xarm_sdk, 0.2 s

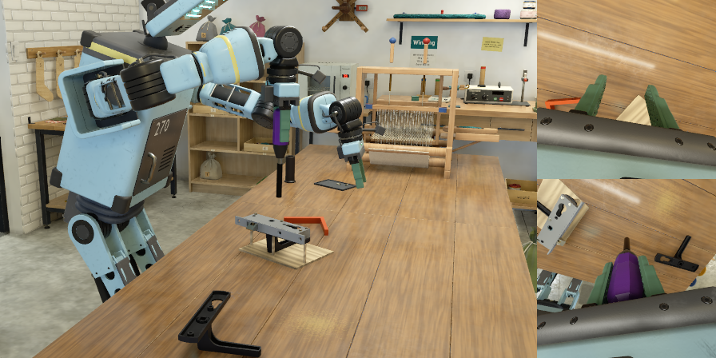R 523 -333 393, 0 0 -100, 50 -87 0, 34. L 673 43 203, 25 0 -97, 0 -100 0, 55. Base. Camera 831 -1681 637, -24 94 -24, 97 24 1
right.set_servo_cartesian([522.9, -332.9, 392.8, -180.0, 0.0, 30.1])
right.set_gripper_position(260)
left.set_servo_cartesian([673.4, 43.3, 203.1, -179.8, -14.7, -0.1])
left.set_gripper_position(427)
base.move(0.0, 0.0, 0.0)

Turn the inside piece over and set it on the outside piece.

right.set_servo_cartesian([529.8, -347.0, 400.0, -180.1, -0.1, 30.1])
right.set_gripper_position(0)
left.set_servo_cartesian([673.0, 43.1, 203.4, -179.8, -14.8, 0.1])
